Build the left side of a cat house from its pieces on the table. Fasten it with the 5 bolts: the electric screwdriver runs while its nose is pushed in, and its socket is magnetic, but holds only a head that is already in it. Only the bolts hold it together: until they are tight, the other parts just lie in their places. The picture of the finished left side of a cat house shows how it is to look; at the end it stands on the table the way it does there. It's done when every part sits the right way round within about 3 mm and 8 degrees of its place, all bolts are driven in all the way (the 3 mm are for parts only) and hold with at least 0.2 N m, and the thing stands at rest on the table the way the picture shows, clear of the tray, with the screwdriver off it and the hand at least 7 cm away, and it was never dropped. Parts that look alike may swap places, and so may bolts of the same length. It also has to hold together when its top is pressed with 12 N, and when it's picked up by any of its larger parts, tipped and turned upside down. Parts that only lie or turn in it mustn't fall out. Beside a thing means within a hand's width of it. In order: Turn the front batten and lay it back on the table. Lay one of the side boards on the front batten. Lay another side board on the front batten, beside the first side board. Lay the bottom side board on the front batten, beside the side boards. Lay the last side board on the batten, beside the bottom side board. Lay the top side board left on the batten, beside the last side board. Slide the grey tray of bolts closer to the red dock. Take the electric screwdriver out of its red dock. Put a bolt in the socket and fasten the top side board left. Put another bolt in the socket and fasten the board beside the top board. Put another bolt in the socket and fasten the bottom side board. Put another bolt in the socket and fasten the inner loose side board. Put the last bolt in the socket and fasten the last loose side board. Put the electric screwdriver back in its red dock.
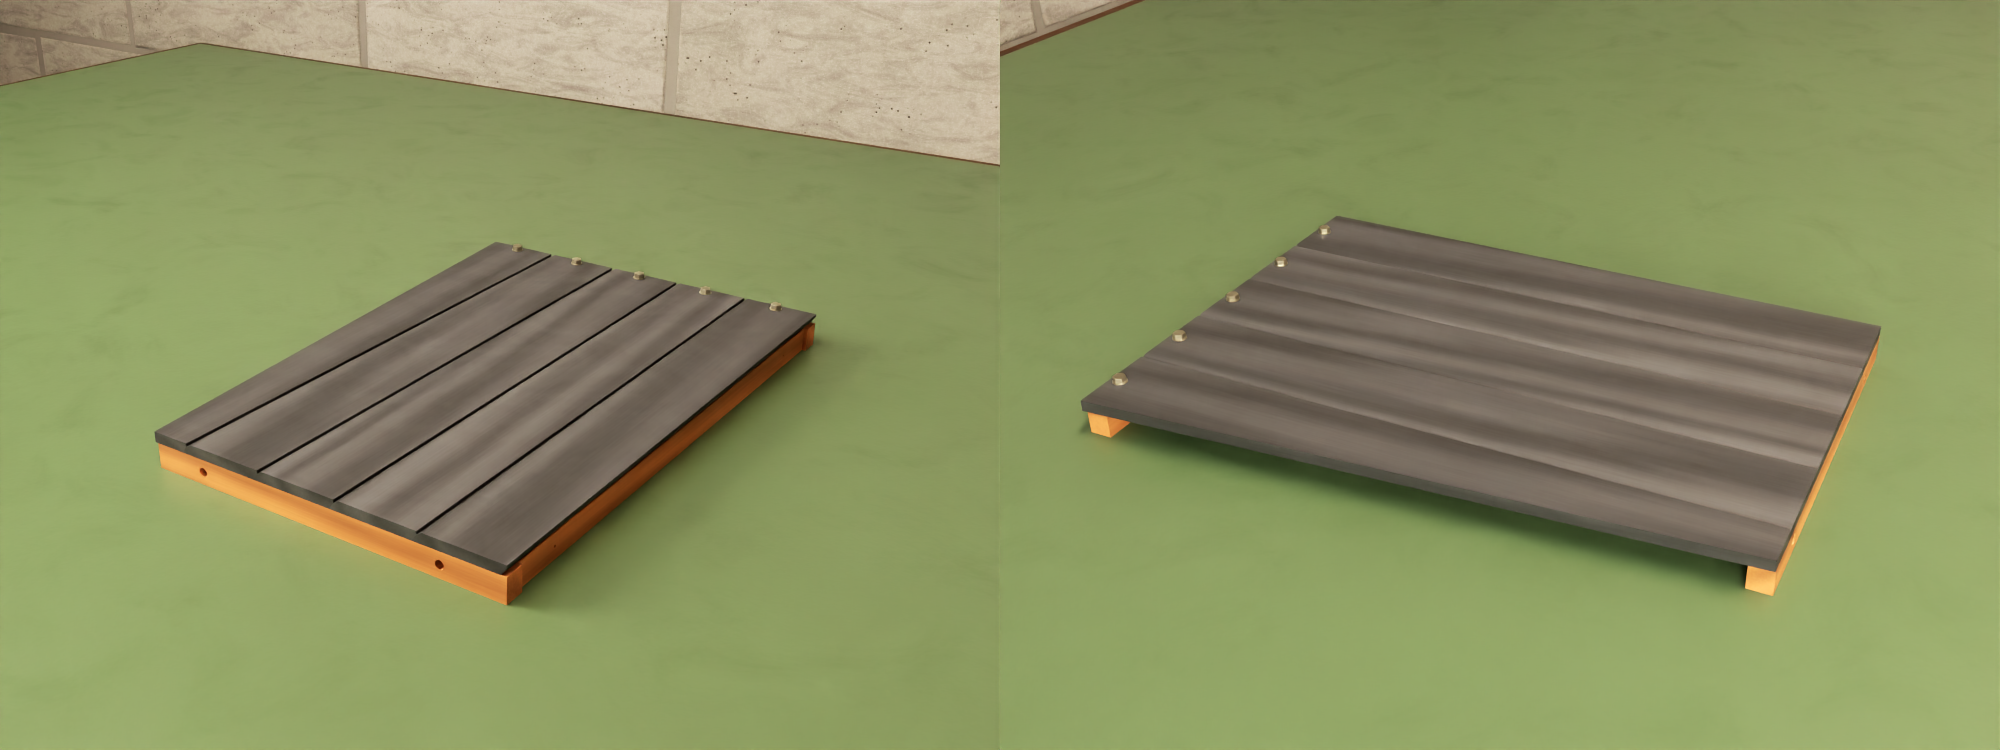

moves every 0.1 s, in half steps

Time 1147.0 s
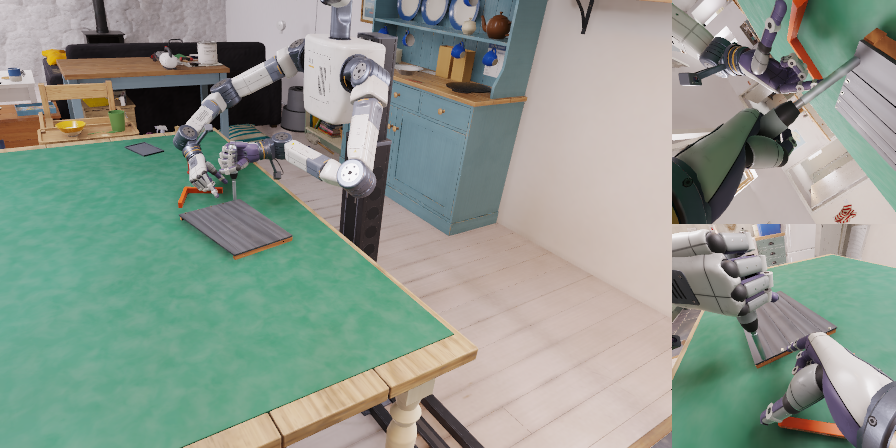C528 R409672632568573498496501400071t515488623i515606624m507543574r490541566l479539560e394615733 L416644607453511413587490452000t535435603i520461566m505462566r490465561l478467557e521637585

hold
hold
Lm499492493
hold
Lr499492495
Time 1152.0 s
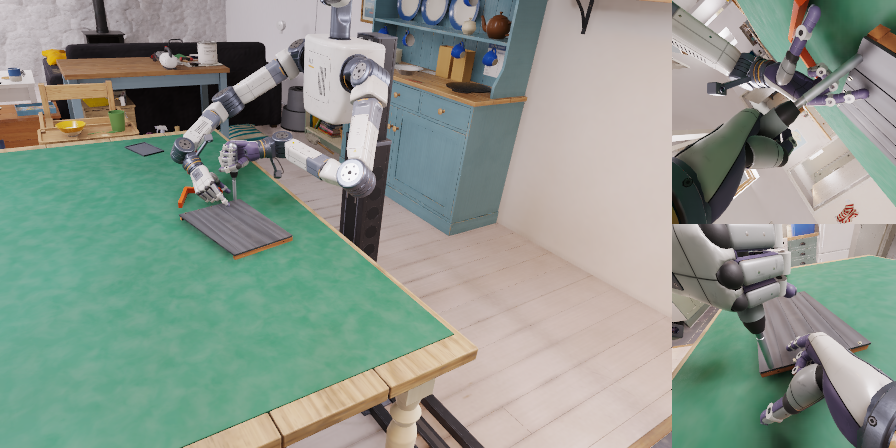C528 R416677624568572510518497402071t515488623i517606623m507543574r490541566l479539560e400619715 L416643608452510413587490452000t535435603i520461566m506461566r491465561l478467557e521637584

Ri493494501 L500482500
Ri494492502 L499486497r499492495
Ri495490502 Ll500493493
Ri495489502
Ri495488502
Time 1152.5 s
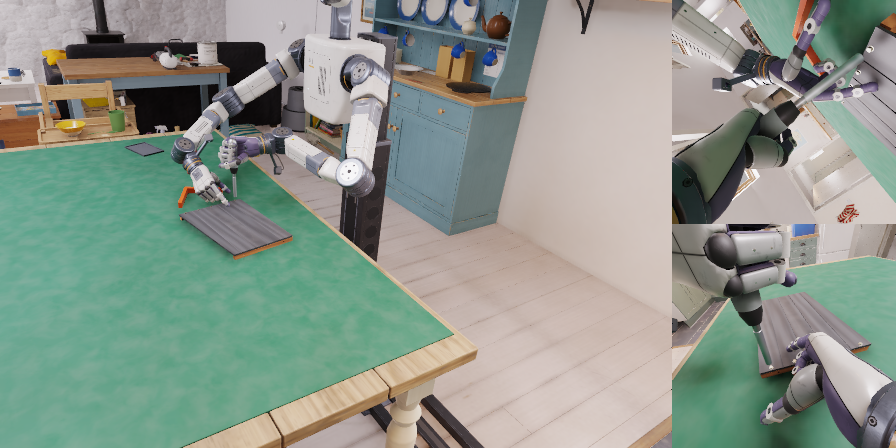C528 R416676624568572510518497402071t515488623i516605624m507543574r490541566l479539560e400619715 L416640607452510413587490451000t535435603i520461566m506461566r491465561l478467558e520636584

Ri495488502 L500500500
Ri495487503
Ri495486503
hold
Ri495487502
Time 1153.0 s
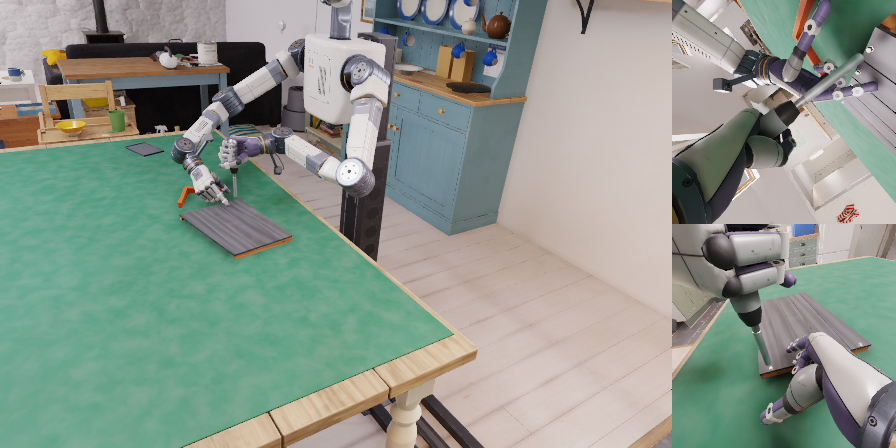C528 R416676623568573510518497402070t515488623i515603624m507543574r490541566l479539560e400619715 L416640607452510413587490451000t534435602i520461566m506461566r491465561l478466558e520636584

hold
Lm499492492l500494492
Lr498492495
hold
hold
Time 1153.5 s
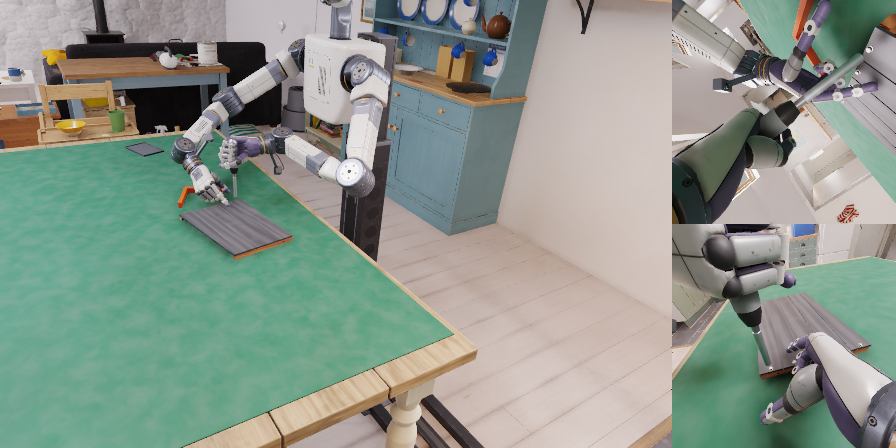C528 R416676623568573510518497402070t515488623i515603624m507543574r490541566l479539560e400619715 L416640607452510413587490451000t534435602i520461566m505462566r490466561l478467558e520636584

hold
hold
hold
hold
Li500492491m500492492
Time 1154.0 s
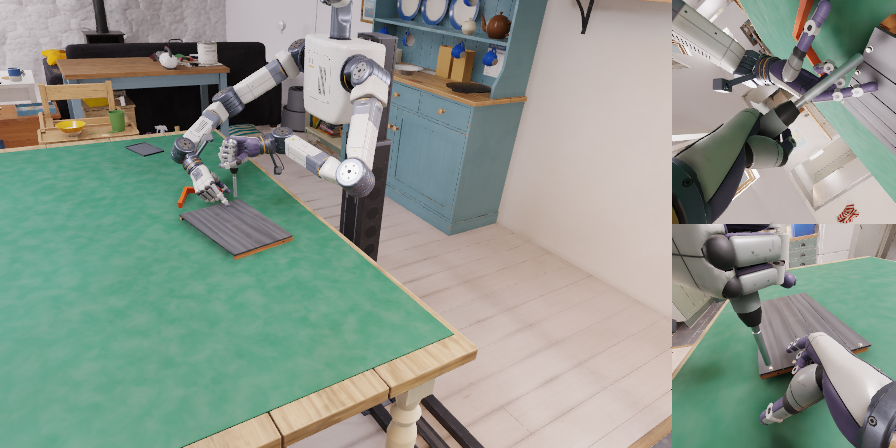C528 R416676623568573510518497402070t515488623i515603624m507543574r490541566l479539560e400619715 L416640607452510413587490451000t534435602i520461566m505462566r490466561l478467558e520636584

hold
hold
Lr499492495
hold
hold
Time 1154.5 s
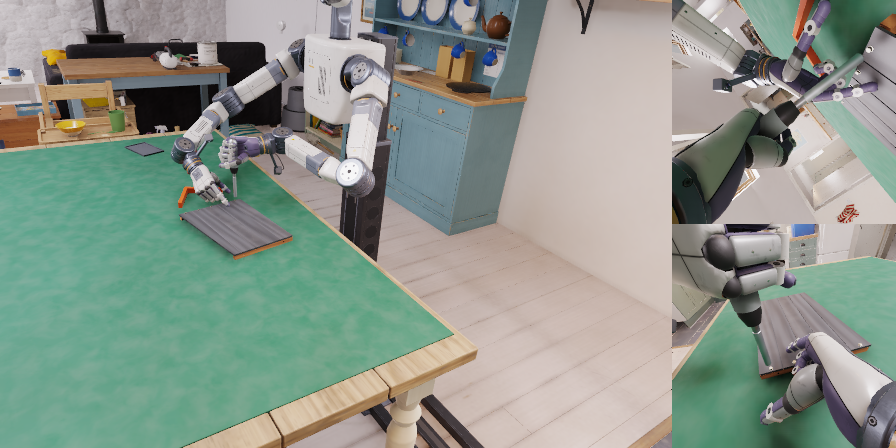C528 R416676623568573510518497402070t515488623i515603624m507543574r490541566l479539560e400619715 L416640607452510413587490451000t534435602i520461566m505461566r490466561l478467558e520636584

hold
hold
hold
hold
hold
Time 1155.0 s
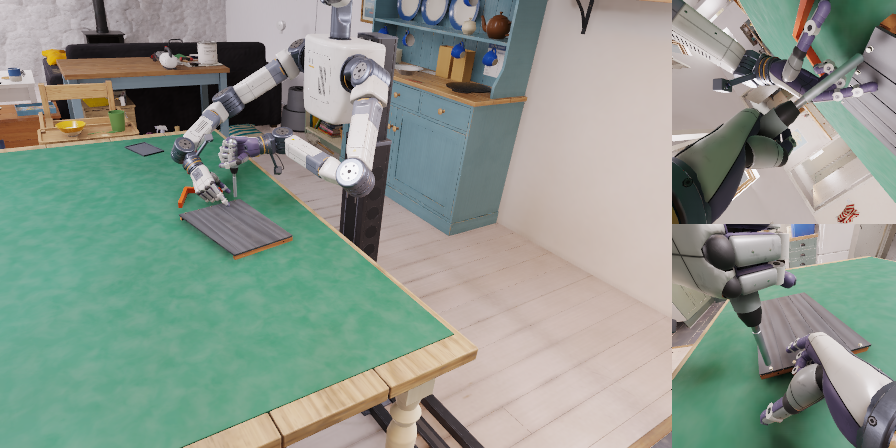C528 R416676623568573510518497402070t515488623i515603624m507543574r490541566l479539560e400619715 L416640607452510413587490451000t534435602i520461566m505461566r490466561l478467558e520636584

Li501493491
hold
hold
hold
Ri496488502
